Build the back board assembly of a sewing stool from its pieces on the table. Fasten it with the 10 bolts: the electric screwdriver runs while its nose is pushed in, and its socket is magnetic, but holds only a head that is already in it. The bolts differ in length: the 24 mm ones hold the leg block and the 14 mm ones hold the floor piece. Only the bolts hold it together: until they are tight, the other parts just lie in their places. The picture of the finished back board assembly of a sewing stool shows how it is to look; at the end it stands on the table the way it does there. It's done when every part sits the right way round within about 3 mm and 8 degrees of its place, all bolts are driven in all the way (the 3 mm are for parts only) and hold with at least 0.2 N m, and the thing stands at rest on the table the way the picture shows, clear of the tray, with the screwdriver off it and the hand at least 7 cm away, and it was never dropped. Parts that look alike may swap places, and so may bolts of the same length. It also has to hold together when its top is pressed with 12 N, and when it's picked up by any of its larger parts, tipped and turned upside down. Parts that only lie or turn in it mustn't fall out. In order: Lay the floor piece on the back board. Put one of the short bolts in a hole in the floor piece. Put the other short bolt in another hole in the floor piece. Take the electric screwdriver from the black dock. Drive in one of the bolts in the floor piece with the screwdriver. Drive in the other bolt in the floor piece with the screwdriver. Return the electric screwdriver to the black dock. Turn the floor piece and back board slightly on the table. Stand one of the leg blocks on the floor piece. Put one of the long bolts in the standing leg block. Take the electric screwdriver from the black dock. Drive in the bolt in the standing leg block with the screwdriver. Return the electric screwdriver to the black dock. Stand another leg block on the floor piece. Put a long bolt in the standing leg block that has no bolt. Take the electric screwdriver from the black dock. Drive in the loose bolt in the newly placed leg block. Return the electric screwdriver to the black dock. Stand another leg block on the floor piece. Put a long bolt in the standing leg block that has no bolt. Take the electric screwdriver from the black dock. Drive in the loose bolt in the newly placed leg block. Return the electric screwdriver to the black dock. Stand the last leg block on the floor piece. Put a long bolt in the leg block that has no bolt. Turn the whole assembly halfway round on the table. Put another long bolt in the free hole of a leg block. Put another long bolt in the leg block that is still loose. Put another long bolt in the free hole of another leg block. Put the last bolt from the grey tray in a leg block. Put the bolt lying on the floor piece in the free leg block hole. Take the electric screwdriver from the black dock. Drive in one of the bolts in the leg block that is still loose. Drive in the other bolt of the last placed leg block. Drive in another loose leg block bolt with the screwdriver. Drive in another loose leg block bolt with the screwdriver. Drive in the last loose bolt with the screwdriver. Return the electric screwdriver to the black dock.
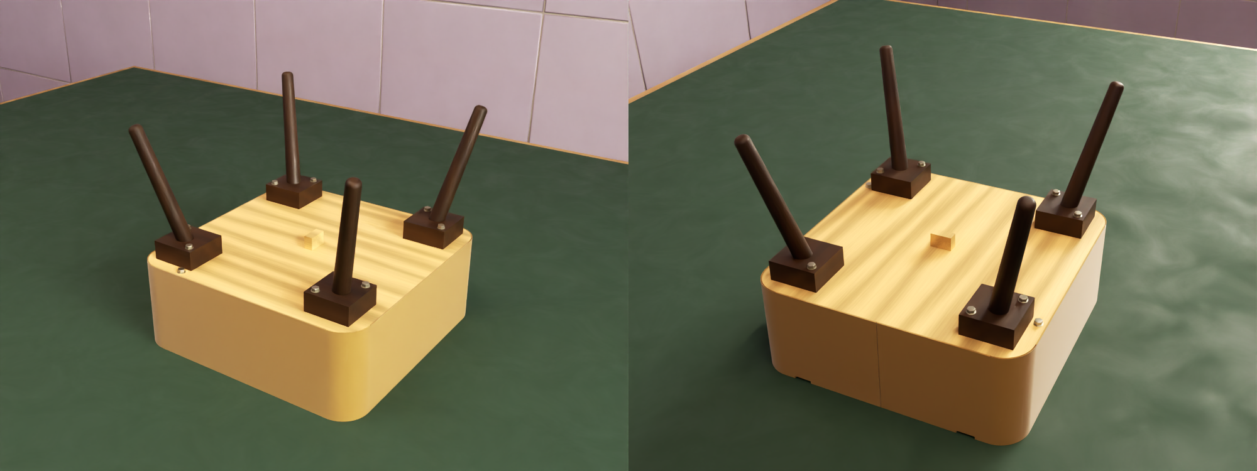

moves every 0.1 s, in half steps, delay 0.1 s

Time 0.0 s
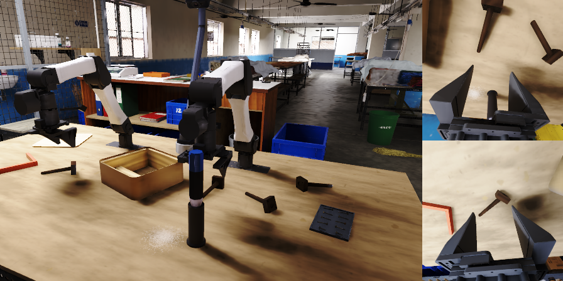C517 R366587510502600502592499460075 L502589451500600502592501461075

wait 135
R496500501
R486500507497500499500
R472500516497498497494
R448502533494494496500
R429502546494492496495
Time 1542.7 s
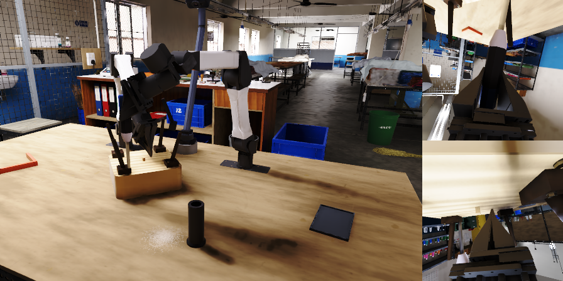C517 R451588494549564442576500565000 L435549464411544511488499401033

hold
hold
L559636530
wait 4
L557630529537488449500
L544604523532490459500
L529576517525492470500
L517546513519496481500
L508518506510498492500
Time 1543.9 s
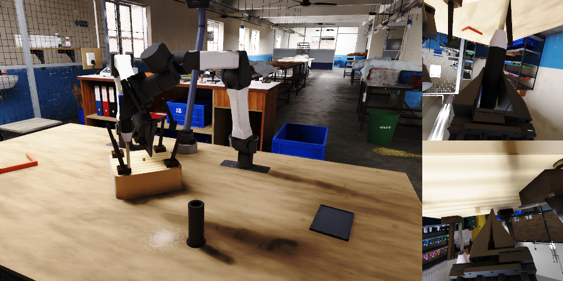C517 R451588494549565442576500565000 L435548465411543511487498401033

L496488506501502502500
L488466502495506510500
L487462500494506513500
hold
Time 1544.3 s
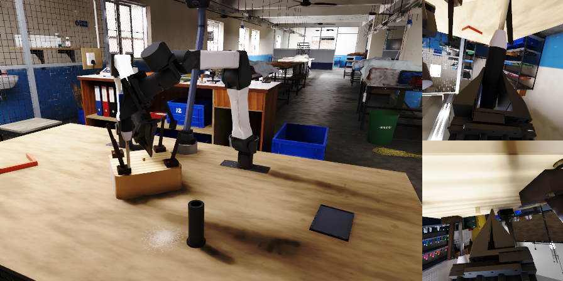C517 R451588494549565442576500565000 L435547464410542511487498401033

hold
L487464500
hold
hold
hold
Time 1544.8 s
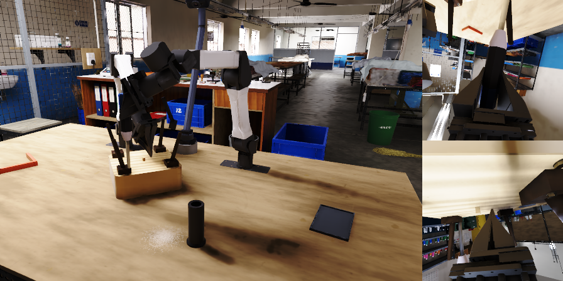C517 R451588494549565442576500565000 L434547464410542511487498401033

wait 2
R502508499 L486462503
R502512499 L485460501492506513500
R499520503503500501500 L485456501491506516500
R496530508508500504500
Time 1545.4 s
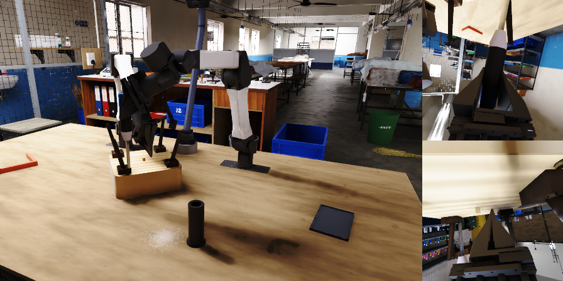C517 R451588493549564442576500565000 L434547464410542511487498401033

R491542518513500506500
R483552529519502510500
R477568544526502514500 L485456501
R470582553531502517500 L486450503489508517500
R466590559536502519500 L484444503490508519500
R466590561 L486436503488508521500
L484426503486510522500
L483418506485510522500
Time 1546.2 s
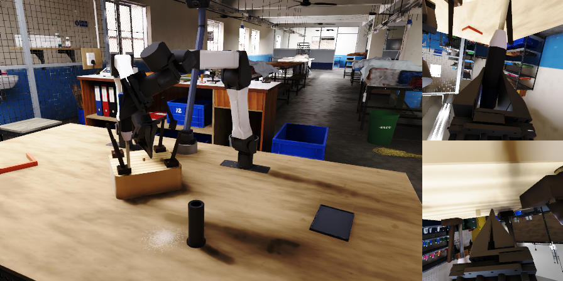C517 R450590494549566442577499564000 L434547464410542511487498401033

L483408506483510525500
L487400505
R466590561 L486392507482510528500
L488386508480510528500
